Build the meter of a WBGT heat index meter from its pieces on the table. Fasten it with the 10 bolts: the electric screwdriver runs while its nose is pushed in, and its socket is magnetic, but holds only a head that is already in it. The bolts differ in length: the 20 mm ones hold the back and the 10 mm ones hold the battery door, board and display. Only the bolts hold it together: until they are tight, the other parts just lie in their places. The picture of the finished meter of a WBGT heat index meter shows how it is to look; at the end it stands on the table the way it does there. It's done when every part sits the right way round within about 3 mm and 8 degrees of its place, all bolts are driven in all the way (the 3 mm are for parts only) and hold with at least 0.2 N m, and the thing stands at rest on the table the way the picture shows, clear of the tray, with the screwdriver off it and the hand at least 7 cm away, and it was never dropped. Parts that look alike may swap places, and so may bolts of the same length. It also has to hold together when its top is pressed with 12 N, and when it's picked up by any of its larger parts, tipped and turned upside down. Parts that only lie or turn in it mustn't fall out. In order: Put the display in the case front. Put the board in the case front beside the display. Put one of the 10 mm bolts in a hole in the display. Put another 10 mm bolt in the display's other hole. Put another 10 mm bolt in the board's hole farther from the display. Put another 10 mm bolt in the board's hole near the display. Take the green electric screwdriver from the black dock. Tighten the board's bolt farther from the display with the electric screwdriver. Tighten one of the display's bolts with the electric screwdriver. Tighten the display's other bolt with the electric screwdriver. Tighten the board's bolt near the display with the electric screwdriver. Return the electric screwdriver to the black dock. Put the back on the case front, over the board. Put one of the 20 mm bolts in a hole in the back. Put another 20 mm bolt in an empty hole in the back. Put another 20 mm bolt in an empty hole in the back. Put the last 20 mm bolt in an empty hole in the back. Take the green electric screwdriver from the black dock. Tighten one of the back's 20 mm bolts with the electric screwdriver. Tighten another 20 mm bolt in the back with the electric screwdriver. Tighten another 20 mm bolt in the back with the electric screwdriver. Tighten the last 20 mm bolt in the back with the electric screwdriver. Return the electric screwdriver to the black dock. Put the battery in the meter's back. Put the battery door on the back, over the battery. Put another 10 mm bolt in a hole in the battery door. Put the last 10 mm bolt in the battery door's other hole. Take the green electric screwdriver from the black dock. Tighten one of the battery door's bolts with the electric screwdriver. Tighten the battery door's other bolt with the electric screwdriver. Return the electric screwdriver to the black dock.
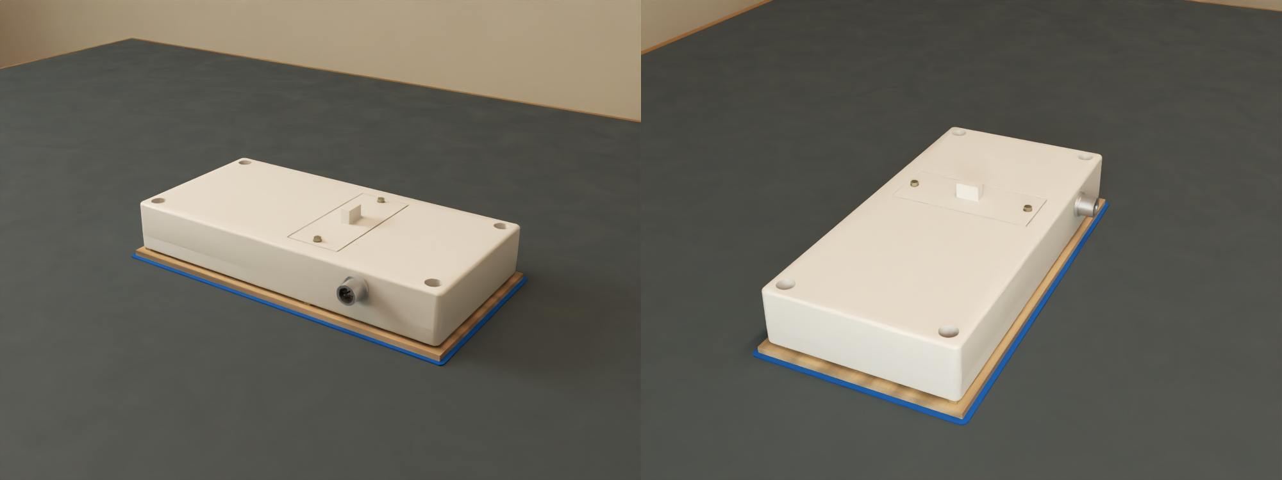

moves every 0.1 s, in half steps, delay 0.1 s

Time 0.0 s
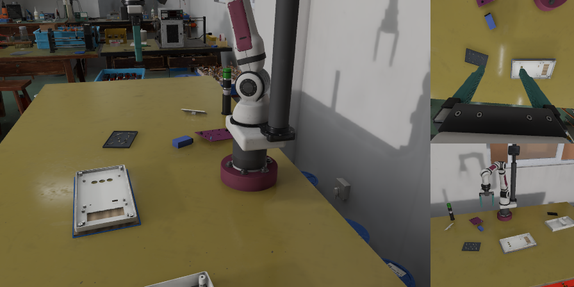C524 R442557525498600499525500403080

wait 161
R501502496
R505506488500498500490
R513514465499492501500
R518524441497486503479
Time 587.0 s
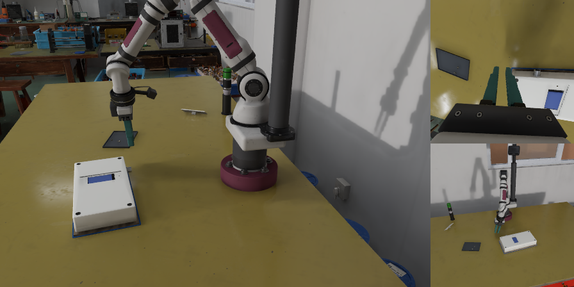C524 R435620513498597524519524405015

R539502614523512499500
R536502614523512499500
R536502612523510499496
R539502611523512499500
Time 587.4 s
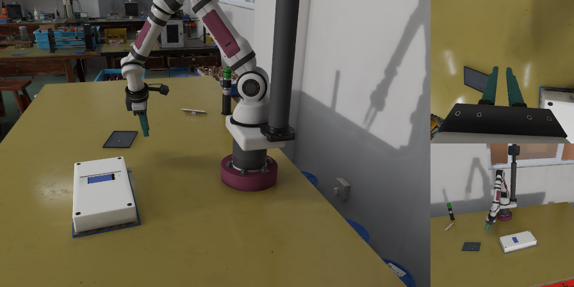C524 R443620536501593536511536407018

R539502611523512499500
R536502609523512499500
R536500609523512499500
R538502610524512500500
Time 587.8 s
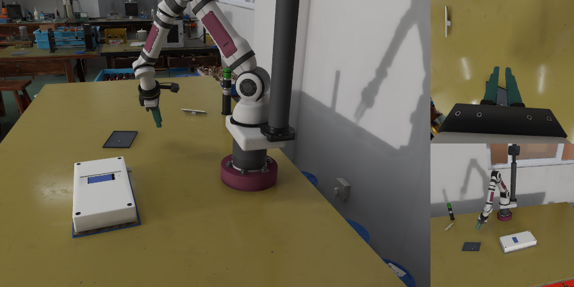C524 R451620559505588548504548412014

R538502610524512500500
R538504610523512499500
R536504612523512499500
R536504612523512499500
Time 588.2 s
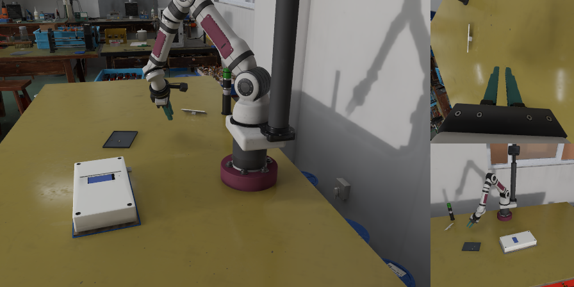C524 R459621582510580559497560420014

R536502612521510500500
R538502613521510500500
R539500611523512499500
R539502609523512499500
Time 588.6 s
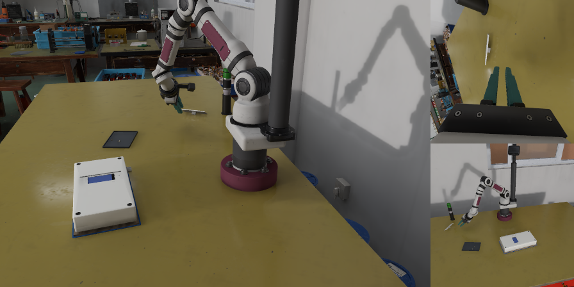C524 R467621605515571568491570429014

R537502602521510500500
R534502593521510500500
R525500571516508501500
R513500545510504501500
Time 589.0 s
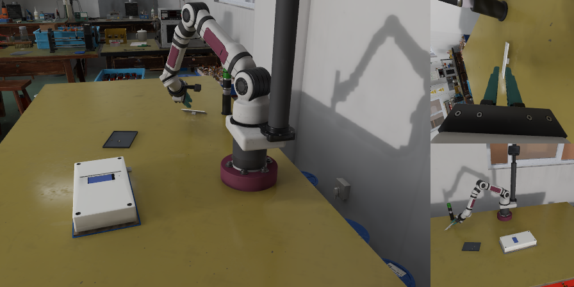C524 R474622625521562576486579440014

R505498521
hold
hold
R500500500501500499500
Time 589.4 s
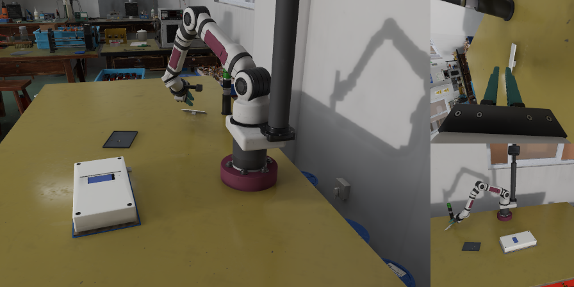C524 R476621629521560577485580442014

hold
hold
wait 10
R501504501
R503510500
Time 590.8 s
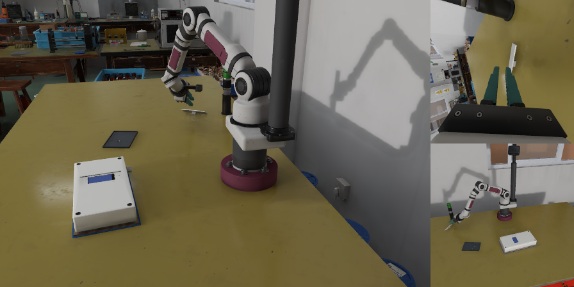C524 R476621629522559578485580442014

R504522501
R507534504
R507538504500502500500
R504530501
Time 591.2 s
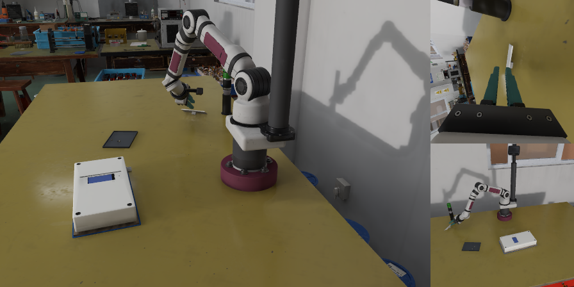C524 R476626629522559577485580442014

R503520500
R499512501
R500508503
R500506506
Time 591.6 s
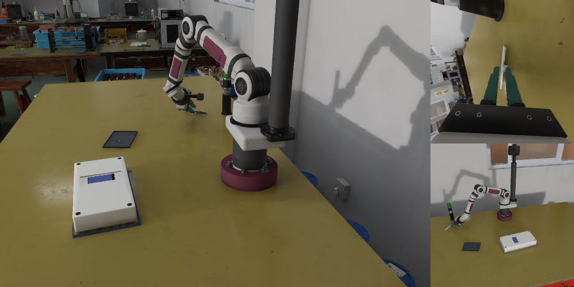C524 R477630629522559577485580443014

R503506508
R502506510
R502506510
R502506507
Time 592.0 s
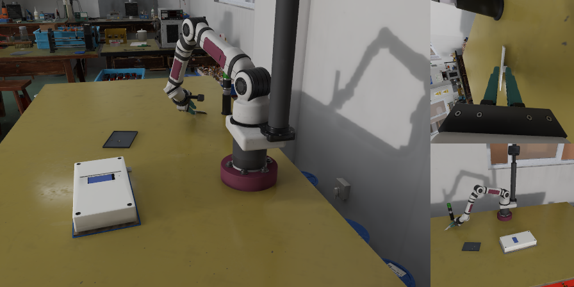C524 R478632631522559577485580443014

hold
hold
R500500500500500500486
hold
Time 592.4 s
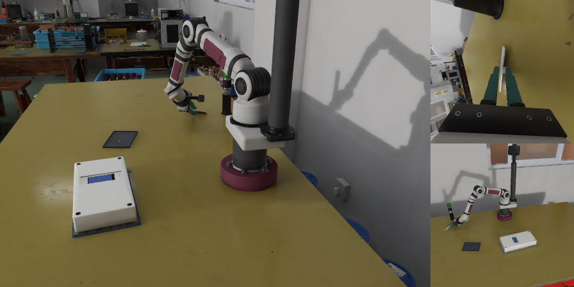C524 R478633632522559577485580443014

hold
hold
hold
hold
hold
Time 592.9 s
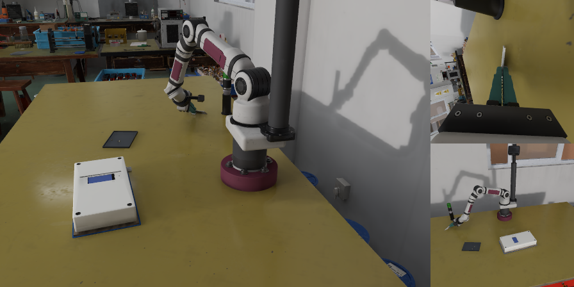C524 R478632632522559578485581443002

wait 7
R500498500
R500490500
R500482497499500501500
R497478492496500502500
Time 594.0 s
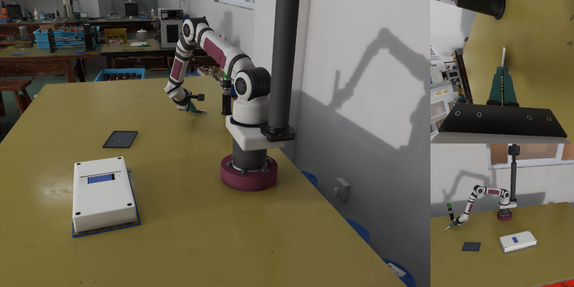C524 R478631632522560577485580442002

R493478480489500503500
R488478462476502508500
R485478445466502510500
R479480437462502512500
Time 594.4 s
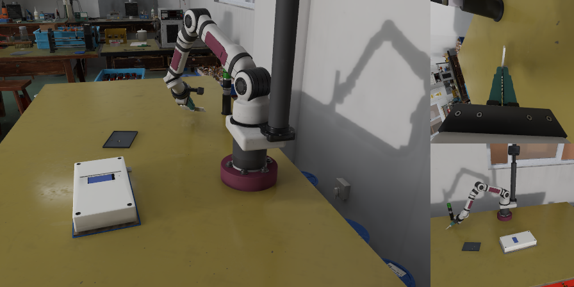C524 R476627626520568570481573434002

R476480432461502513500
R477482430458502513500
R478482429457502515500
R475484423453502516500
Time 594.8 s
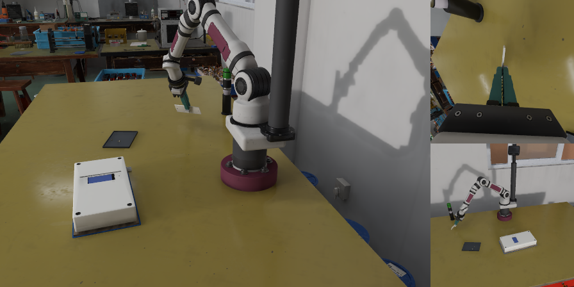C524 R472624612514586549475551417002

R473484413448502518500
R468486398443502521500
R465492387436504523500
R462500379430504526500
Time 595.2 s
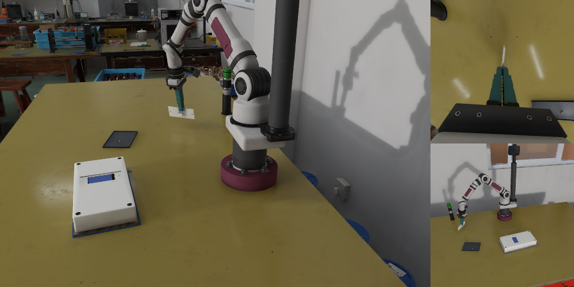C524 R466622592503599516469516406002

R459508376428502529500
R457514377428502529500
R459522382429502527500
R461528383431504529500
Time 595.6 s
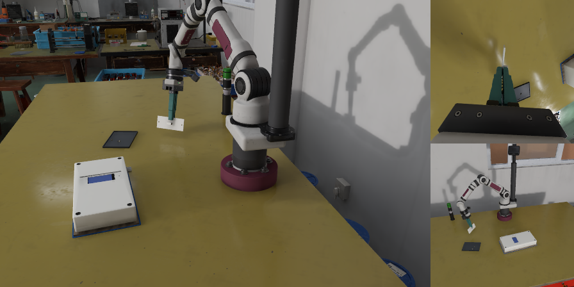C524 R458625566485594468469465412002

R464532391435504527500
R469534404442504525500
R475532420451502521500
R485526448468502514500
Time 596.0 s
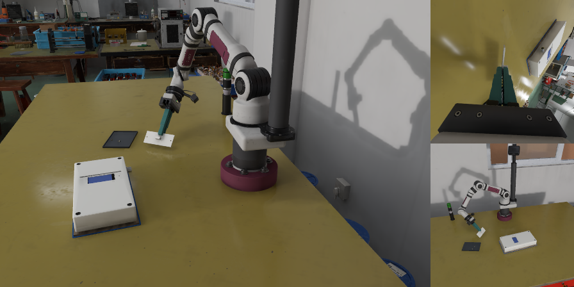C524 R450632543470568433477427436002

R492518473483502506500
R498514490493502502500
R500510497
R500506500
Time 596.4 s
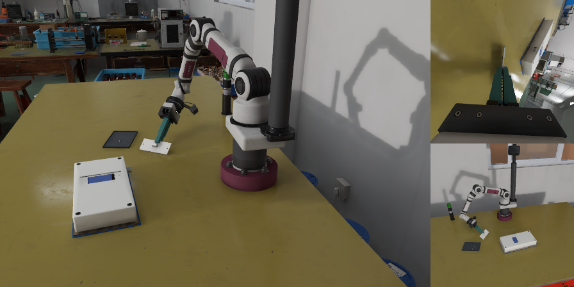C524 R449635538467558426480419445002

hold
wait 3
R500502500500500500514
R500502500500500500508
hold
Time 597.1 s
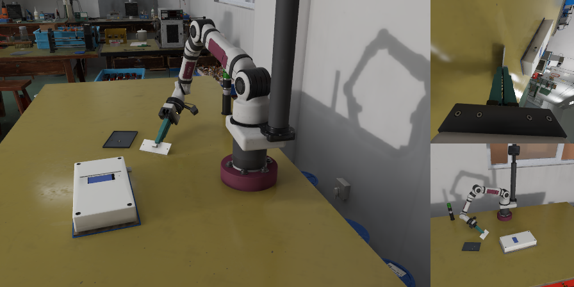C524 R449636538467558426481418445002

hold
hold
hold
R501504501
R503508506
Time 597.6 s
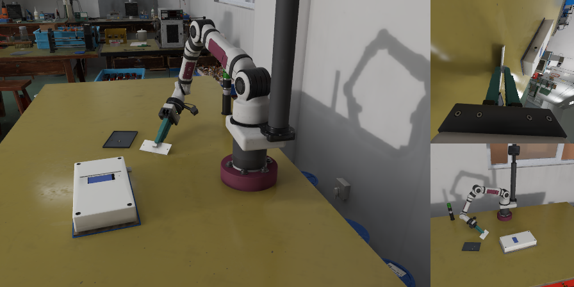C524 R449636538467558426480419445009

R505512510
R508508515
R508504518
R505502515
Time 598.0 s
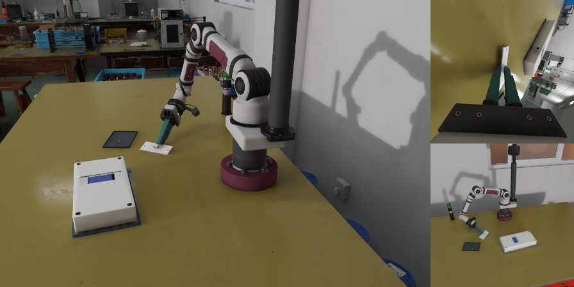C524 R450638540467558426480419445009

R503502508
R502500504
hold
hold
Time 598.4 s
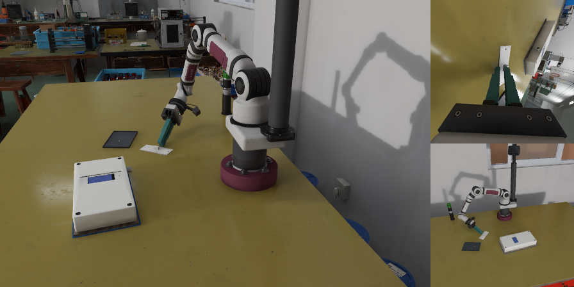C524 R450638542467558426481419445009

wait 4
R501496501
R501490501501500501505
R500482500507500498500
R498476496514500494500
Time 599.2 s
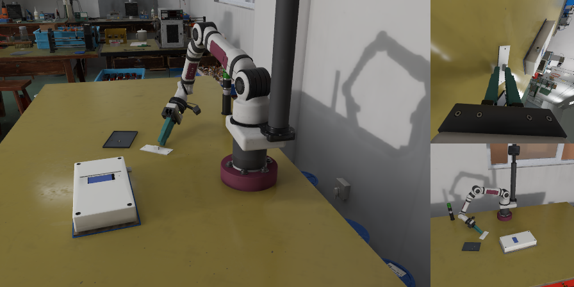C524 R451637542466559426481419444014

R495466490531500487500
R494460486549498479503
R494462483564498472500
R494474483568500470504
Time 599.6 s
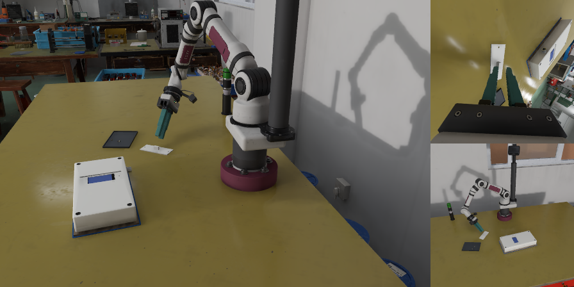C524 R450630541474579445473439425017

R497490486564500472500
R497504489555500475500
R497510492546500479500
R497512492536500484500
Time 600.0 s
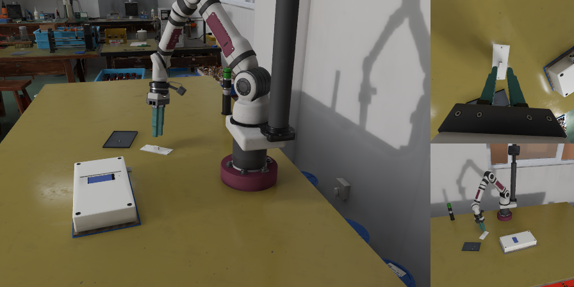C524 R450628540491598485465483408021

R497508494524500492500
R497504497513500495500
hold
hold
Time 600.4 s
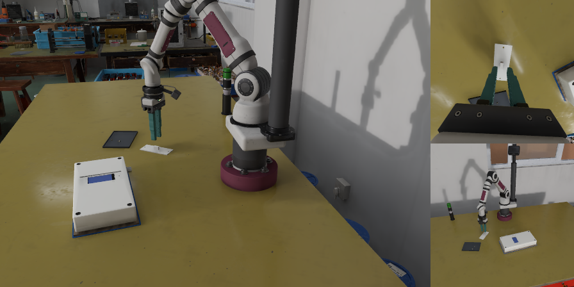C524 R449629539497600500465499406021

R500500500500500500500
hold
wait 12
R500504500
R499516501
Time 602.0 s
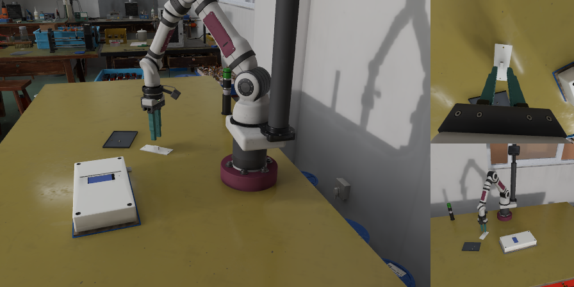C524 R449629539497600500465499406021

R497530503
R497540503500502500500
R497544503
R499534501
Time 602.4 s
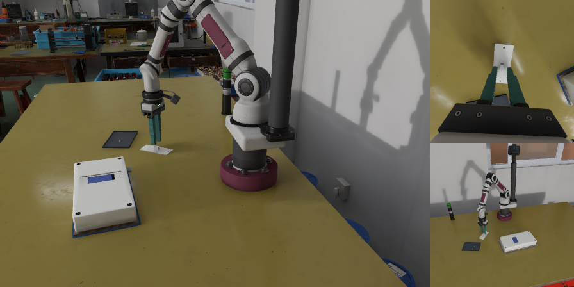C524 R449634540497600500464499407021

R500518500
R500508500
hold
R500500500
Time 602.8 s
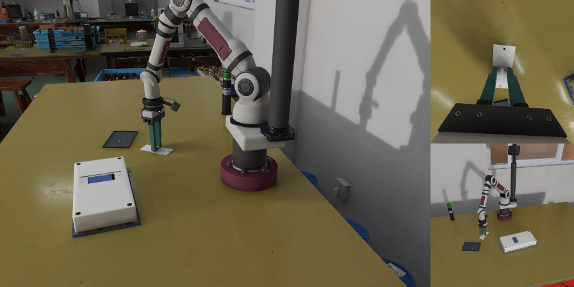C524 R449639540497600500464499407021

R500498500500500500479
hold
R500500500
hold
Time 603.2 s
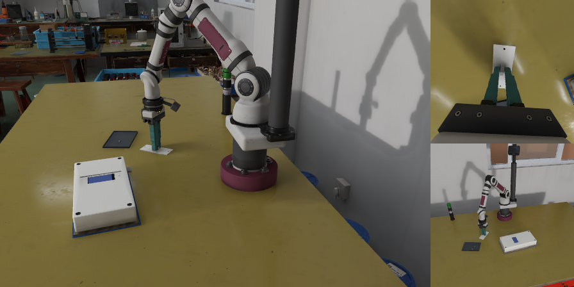C524 R449639540497600500464499407007

hold
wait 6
R500494500
R499486499
R497478494
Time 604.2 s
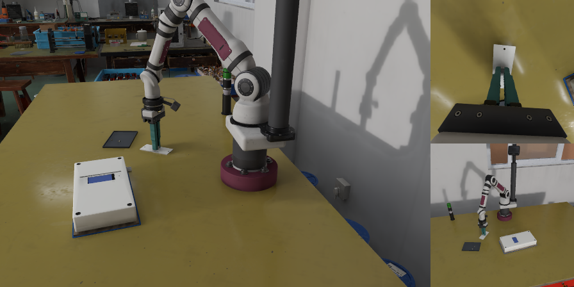C524 R449639540497600500464499407007

R495472490500498500500
R487466472499492501500
R481462447497484500500
R474460425497478500500
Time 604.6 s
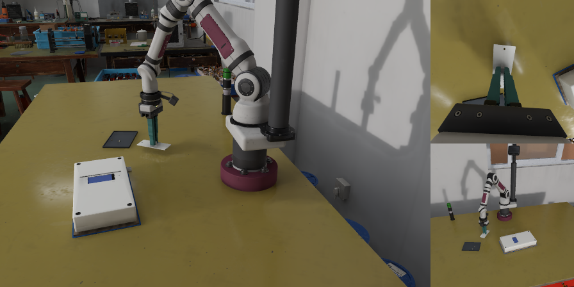C524 R447632536497600500467499405007

R472458409496474502500
R466466401493472502500
R461476397493470502500
R458482397493470502500
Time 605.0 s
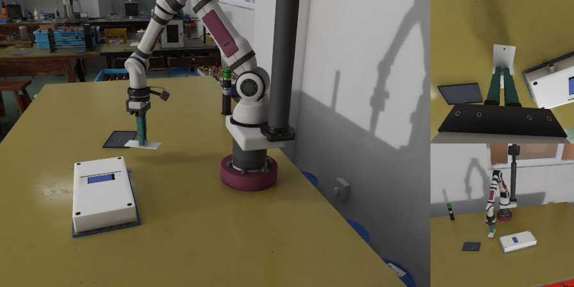C524 R440625517497600498485497401007

R458484397493470502500
R460484396492470503500
R461484394493470505500
R461488391494470503500
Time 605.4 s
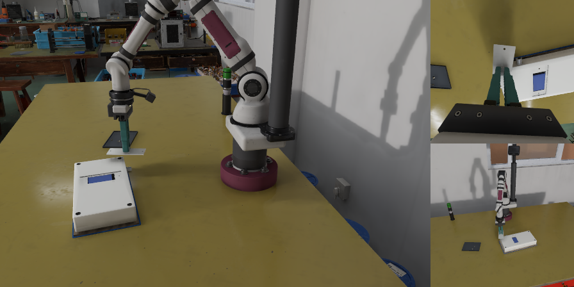C524 R432622499496600495504495400007

R460498393493470502500
R461508400493470502500
R466514412494474503500
R474514436494480503500
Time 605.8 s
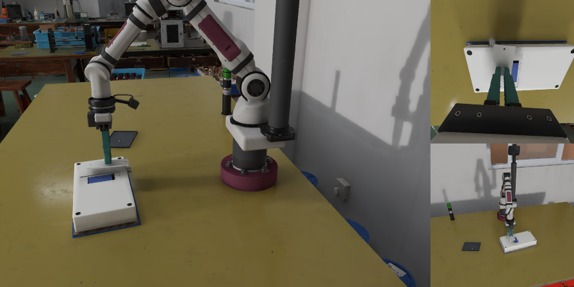C524 R423621475497600491528492404007

R486510462
R494506483496496502500
R497502494499498501500
hold
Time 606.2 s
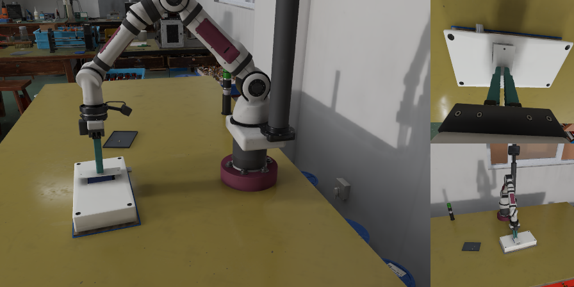C524 R420623468497599489534491407007

hold
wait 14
R500504500
R500506500
R500510500
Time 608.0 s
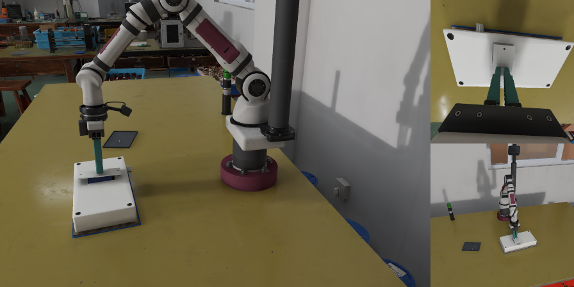C524 R420624468496599489535491407007

R500512500
R500510500
R500506500
R500506500
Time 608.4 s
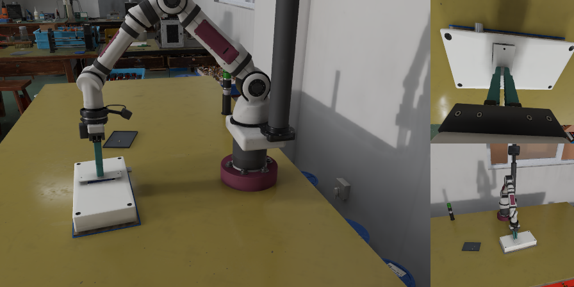C524 R420625468496599489535491407007

R500506500
R501504501
R502502504
R502502504
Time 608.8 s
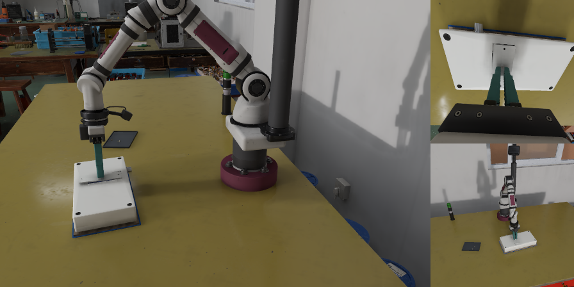C524 R420626468496599489535491407007

R503502506
R503502506
R503502506503500500500
R504504504507500498500
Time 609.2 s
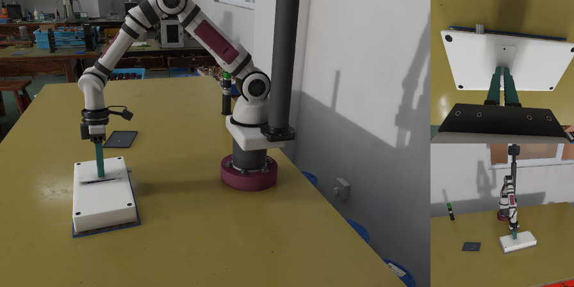C524 R420626469496599488534490407007

R503506503510500498500
R503506503511500497500
R503506503511500497500
R501506501508500497500
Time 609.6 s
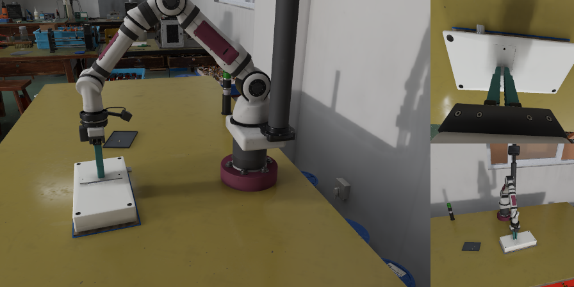C524 R420627469497600495534496406007

R501508501506500500500
R501506501503500500500
R500506500
hold
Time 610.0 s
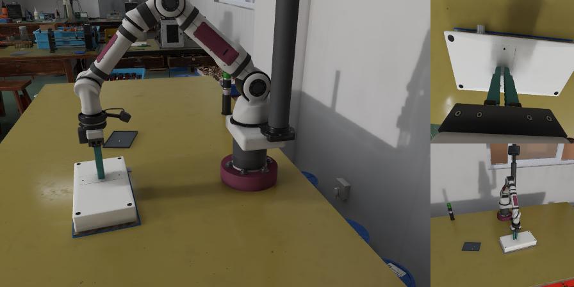C524 R420627469498600498534499406007

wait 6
R500504500500500500514
hold
hold
hold
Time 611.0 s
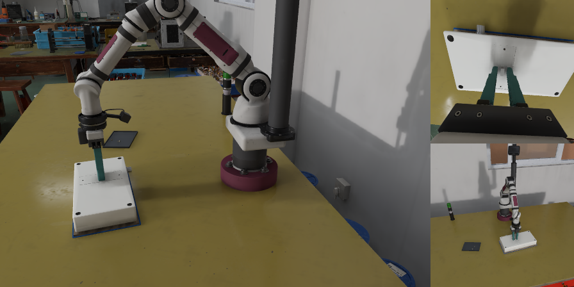C524 R421628469498600498534499406021

R500498500
R500492500
R500486500
R500470500
R501452501
